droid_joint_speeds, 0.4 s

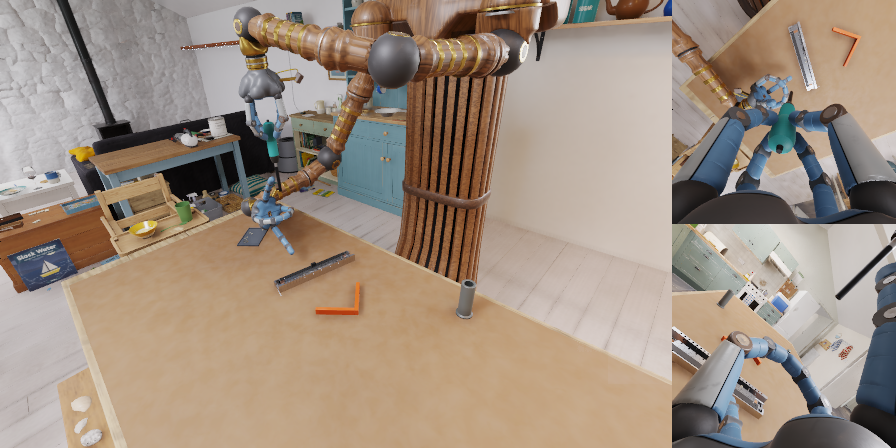R joints 70 24 -66 67 121 -97 -10, 601 -230 200, 9 98 18, 100 -9 0, 0, tips 0 -7 163, 140 0 162, 0 8 163, -138 0 165. L joints -1 91 -76 82 93 -102 5, 604 -216 505, -6 -4 -100, -19 98 -3, 28, tips 0 23 177, 23 -1 179, 0 -25 179, -25 -1 176. Torso joints 454. Base. Camera 1161 658 737, -59 -65 -49, -71 70 -7

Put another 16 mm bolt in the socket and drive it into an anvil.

[0.02, -0.01, -0.07, 0.05, 0.02, 0.07, 0.01, 1.00, 0.000, 0.000, 0.000, 0.000, 0.000, 0.000, 0.000, 0.000, 0.000, 0.000, 0.000, 0.000, 0.00, 0.00, 0.00, 0.00, 0.00, 0.00, 0.00, 0.93, 0.000, 0.000, 0.000, 0.000, 0.000, 0.000, 0.000, 0.000, 0.000, 0.000, 0.000, 0.000, 0.000, 0.000, 0.000, 0.000]
